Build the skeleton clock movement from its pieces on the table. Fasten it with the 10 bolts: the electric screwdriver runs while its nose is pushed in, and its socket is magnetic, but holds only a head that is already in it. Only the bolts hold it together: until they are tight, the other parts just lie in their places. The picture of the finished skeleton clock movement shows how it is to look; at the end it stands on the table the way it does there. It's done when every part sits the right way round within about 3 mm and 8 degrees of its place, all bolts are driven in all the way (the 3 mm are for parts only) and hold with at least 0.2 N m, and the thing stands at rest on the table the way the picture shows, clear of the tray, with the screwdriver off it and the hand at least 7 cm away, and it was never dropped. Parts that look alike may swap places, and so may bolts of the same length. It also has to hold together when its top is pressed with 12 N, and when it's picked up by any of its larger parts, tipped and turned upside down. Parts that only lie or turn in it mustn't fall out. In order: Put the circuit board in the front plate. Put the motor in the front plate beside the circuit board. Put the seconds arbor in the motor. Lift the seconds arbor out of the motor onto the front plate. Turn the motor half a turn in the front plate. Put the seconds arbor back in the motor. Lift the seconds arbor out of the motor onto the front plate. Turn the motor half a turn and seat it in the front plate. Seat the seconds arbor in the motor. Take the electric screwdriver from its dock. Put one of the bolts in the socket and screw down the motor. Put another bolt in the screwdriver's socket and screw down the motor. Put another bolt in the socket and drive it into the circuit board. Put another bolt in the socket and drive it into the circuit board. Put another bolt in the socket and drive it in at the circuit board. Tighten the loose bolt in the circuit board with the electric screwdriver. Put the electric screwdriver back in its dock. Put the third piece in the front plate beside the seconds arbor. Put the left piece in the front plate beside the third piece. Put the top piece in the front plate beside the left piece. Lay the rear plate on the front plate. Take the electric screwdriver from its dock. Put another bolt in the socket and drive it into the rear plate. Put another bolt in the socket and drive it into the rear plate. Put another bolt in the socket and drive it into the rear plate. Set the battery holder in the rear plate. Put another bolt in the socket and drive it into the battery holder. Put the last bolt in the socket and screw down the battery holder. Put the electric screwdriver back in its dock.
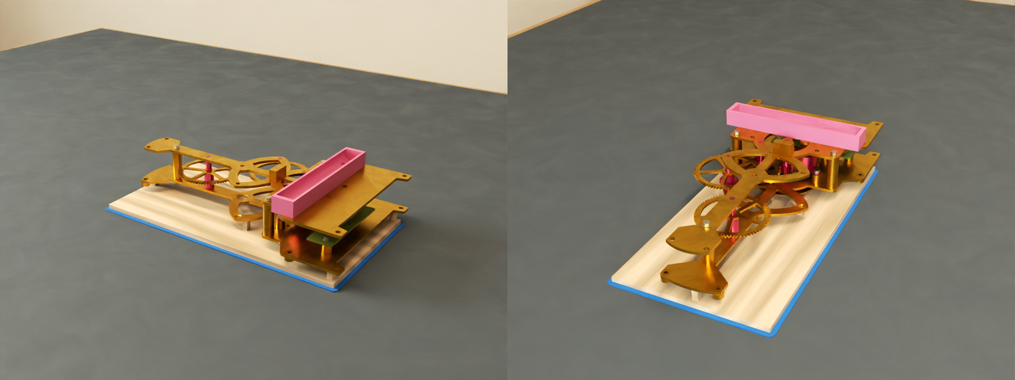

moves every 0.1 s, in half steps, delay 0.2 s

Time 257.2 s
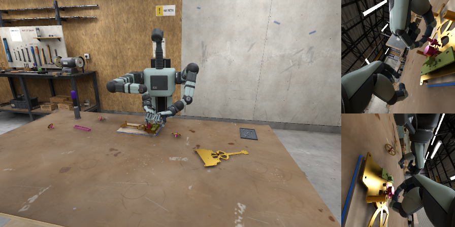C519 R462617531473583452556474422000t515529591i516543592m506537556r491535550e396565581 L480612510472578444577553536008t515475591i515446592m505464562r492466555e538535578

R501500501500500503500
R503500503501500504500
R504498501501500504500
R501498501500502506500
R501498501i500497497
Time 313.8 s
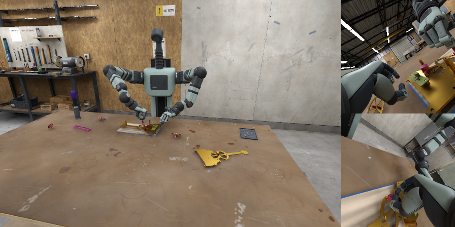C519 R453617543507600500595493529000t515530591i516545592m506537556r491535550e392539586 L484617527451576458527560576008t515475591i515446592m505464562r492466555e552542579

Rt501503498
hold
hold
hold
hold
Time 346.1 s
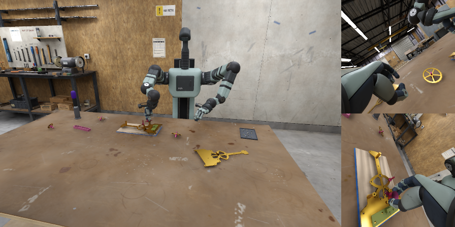C519 R464608526500600500464499593017t512525604i520553605m505555605r491536547e473537569 L538607516450576458526560576008t515475591i515446592m505464562r492466555e606533573

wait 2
R500498503500502500500 L499498501
R500496503500514500500 L492494500500502500500
R499496504500528500500 L482490499500504500500
R497494506500544500500 L472486501500508497500
R497492506499556501500 L465484502500510497500
R499492504499564501500 L460484501500510497500
R501494504499568501500 L459486499500512497500
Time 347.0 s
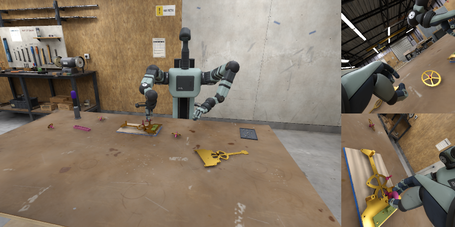C519 R464607527499600501494499600017t512525604i520553605m505555605r491536547e467537570 L532605516449576461531559574008t515475591i515446592m505464562r492466555e603530572

R500494503499570501500 L458490498500512497500
R500492503499570501500 L458494498500512497500
R500492503499568501500 L456498497500512497500
R501492504499566501500 L456502497501512499500
R501490504500568500500 L456504497501512499500
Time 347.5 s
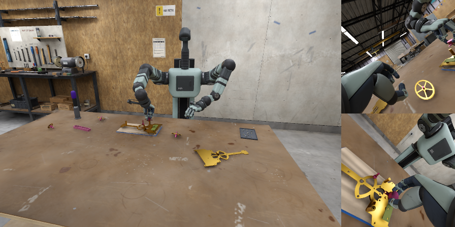C519 R464606527498600501551500586017t512525604i520553605m505555605r491536547e455534574 L522603515447578466540558571008t515475591i515446592m505464562r492466555e595529571

R501490504500568500500 L456506497500512497500
R501492504499568501500 L456508499500512497500
R501492504499568501500 L458510498500512497500
R500490503499568501500 L460510498500512497500
R500490503499568501500 L460514498500512497500
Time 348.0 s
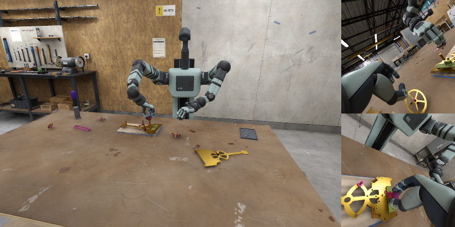C519 R464604527497600502592502539017t512525604i520553605m505555605r491536547e442527583 L509605514446579473549556566008t515475591i515446592m505464562r492466555e587532569

R500492503499568501500 L460516498500512497500
R500492503500568503500e460488542 L460516495501510499500
R500490503500568503500 L463516495501510499500
R501490504499568501500 L463518498500510497500
R503492503499568501500t501514496 L465522499500510497500
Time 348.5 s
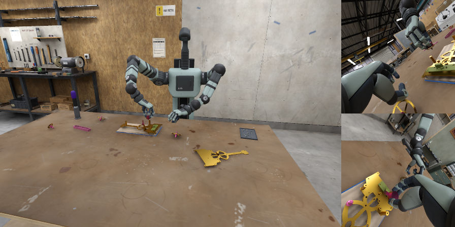C519 R464602527497600504597504475017t512525604i520553605m505555605r491536547e431522595 L498610513445581479557555561008t515475591i515446592m505464562r492466555e579538567

R503492503499568501500 L466528498500510497500
R501494501499568501500 L470530496500508500500
R503494503499566501500 L472530498500508500500
R503494503499554501500 L473524499499508499500
R501498501499540501500 L480516500499506499500
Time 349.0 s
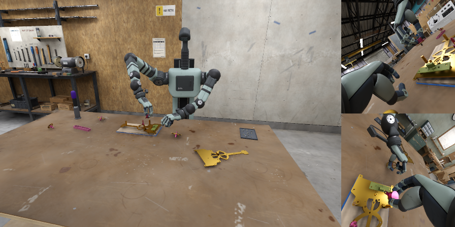C519 R464601527498600505562505422016t512525604i520553605m505555605r491536547e427518604 L488617512445582485564553556008t515475591i515446592m505464562r492466555e571548565

R501512501500524503500 L487512502
R503520500 L493508502500502500500
R504516501500502500500 L496504501
hold
hold
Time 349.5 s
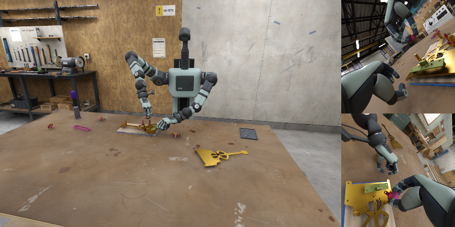C519 R464604527498600505540505409016t512525604i520553605m505555605r491536547e429518602 L483621512445583487567553553008t515475591i515446592m505464562r492466555e568552565

hold
hold
hold
hold
hold
hold
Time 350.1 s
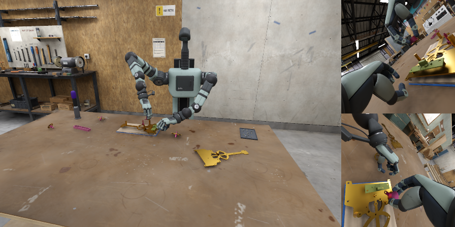C519 R464604527498600505540505409016t512525604i520553605m505555605r491536547e428518603 L483621512445583487567553553008t515475591i515446592m505464562r492466555e568552565

Ri499492498
hold
Ri499492497
hold
hold
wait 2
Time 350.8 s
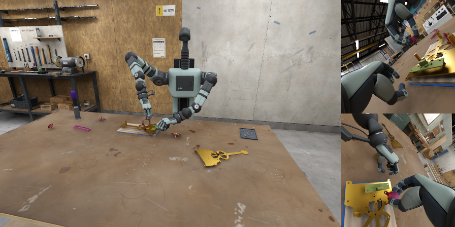C519 R464604527498600505540505409016t512525604i520552605m505555605r491536547e428518603 L483621512445583487567553553008t515475591i515446592m505464562r492466555e568552565

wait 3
R501502501
R504512499
R503524497
R501534499
R501538501
R501538501t502514496
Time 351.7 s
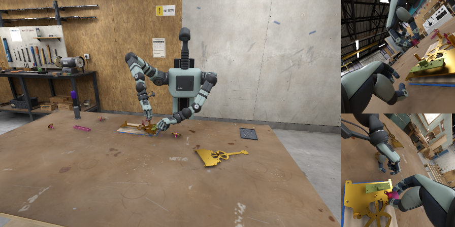C519 R464608527498600505540505409016t512525604i520552605m505555605r491536547e429520600 L483621512445583487567553553008t515475591i515446592m505464562r492466555e568552565

R500530503
R500522503
R500512503
hold
R501498501
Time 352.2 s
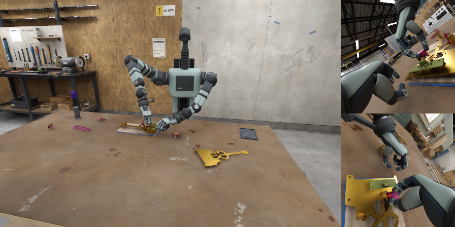C519 R464617527498600505540505409016t512525604i520552605m505555605r491536547e428524597 L483621512445583487567553553008t515475591i515446592m505464562r492466555e568552565

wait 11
R501498501
hold
hold
hold
hold
hold
hold
hold
hold
Rt503514496
hold
Ri498492498
hold
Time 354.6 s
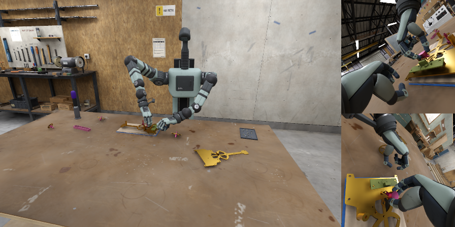C519 R464617526498600505540505409016t513525604i520553605m505554605r491536547e428524597 L483621512445583487567553553008t515475591i515446592m505464562r492466555e568552565

Rt501515495
hold
hold
hold
hold
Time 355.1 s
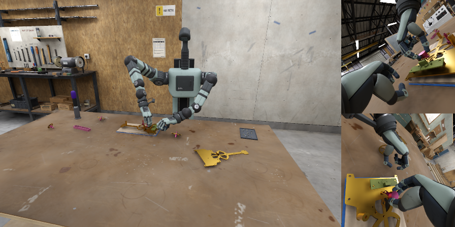C519 R464617526498600505540505409016t513525604i520553606m505554605r491536547e428524597 L483621512445583487567553553008t515475591i515446592m505464562r492466555e568552565

hold
Rm501493497
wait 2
R503498503499500501500t500514496m500494498
hold
R503498503499502501500
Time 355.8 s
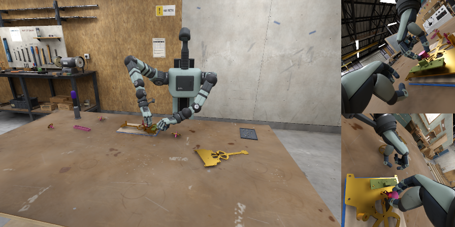C519 R464617526498600505540505409016t513525604i520553606m506555605r491536547e428524597 L483621512445583487567553553008t515475591i515446592m505464562r492466555e568552565

R503500503497504500500
R504502501496504501500t502514495
R503502503497504503500
R501502501
R501502501499502501500t502514496e496510496
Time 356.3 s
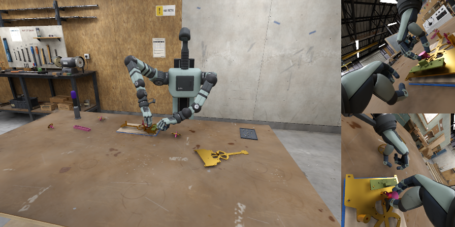C519 R464618526497600502538503407017t512525604i520553606m506555606r491536547e429524596 L483621512445583487567553553008t515475591i515446592m505464562r492466555e568552565

R500504503
Rm499493497
hold
hold
hold
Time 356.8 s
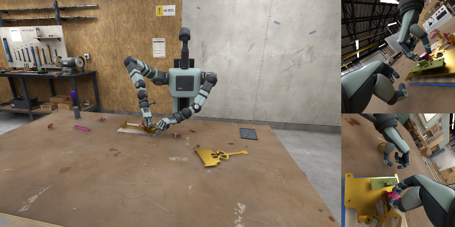C519 R464619527496600502537503407016t512525604i520553606m506555605r491536547e428525596 L483621512445583487567553553008t515475591i515446592m505464562r492466555e568552565

hold
hold
hold
hold
hold
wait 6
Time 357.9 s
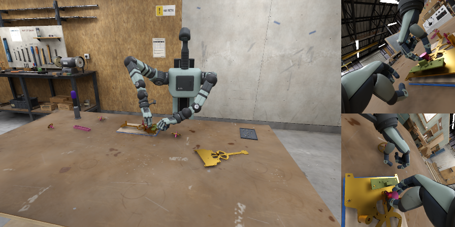C519 R464619527496600502537503407016t512525604i520553606m505554605r491536547e428525596 L483621512445583487567553553008t515475591i515446592m505464562r492466555e568552565

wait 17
R504496501
R504494501
R504492501
hold
R503496503
R501496504
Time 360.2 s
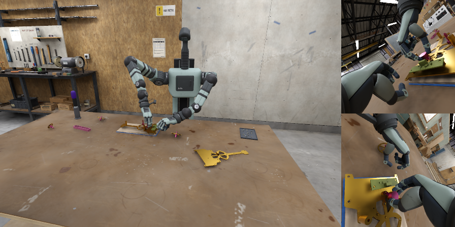C519 R464618526496600502537503407016t512525604i520553606m505554605r491536547e428524596 L483621512445583487567553553008t515475591i515446592m505464562r492466555e568552565

R501498504497500500500
R501500501494500500500
R501502501
R501504504m500494498
hold
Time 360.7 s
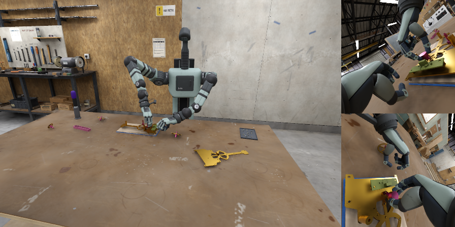C519 R464618527496600500537501407016t512525604i520553606m505554605r491536547e427525597 L483621512445583487567553553008t515475591i515446592m505464562r492466555e568552565

R500502503
hold
hold
hold
hold
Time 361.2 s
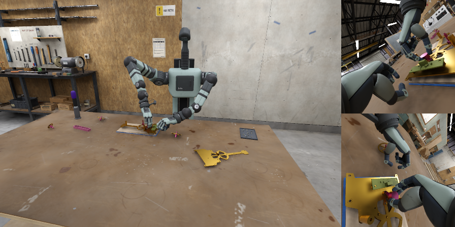C519 R464619527496600500537501407016t512525604i520553606m505555605r491536547e427525597 L483621512445583487567553553008t515475591i515446592m505464562r492466555e568552565

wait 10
Ri499492497
hold
hold
hold
hold
